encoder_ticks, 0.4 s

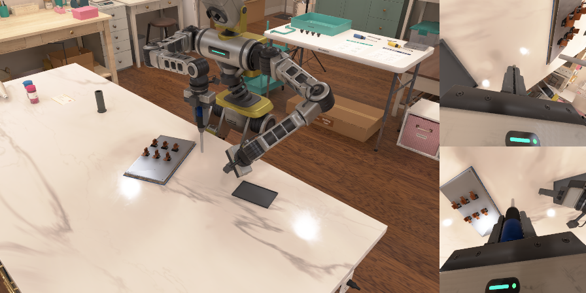R joints 92 -12 -84 75 -88 96 -103, 368 141 991, -3 -1 -100, -17 98 0, 31. L joints 75 73 -109 100 -51 52 -13, 348 259 810, -10 -65 -75, -20 -73 66, 2. Torso joints 402. Base. Camera 1246 1035 1683, -62 -56 -54, -67 74 0
3095,1916,1094,2902,1047,3146,876,31,2900,2879,809,3182,1467,2645,1898,2,402,0,0,2048

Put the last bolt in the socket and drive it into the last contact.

3095,1916,1094,2903,1047,3145,876,0,2768,2843,915,3145,1620,2633,1380,0,402,0,0,2048
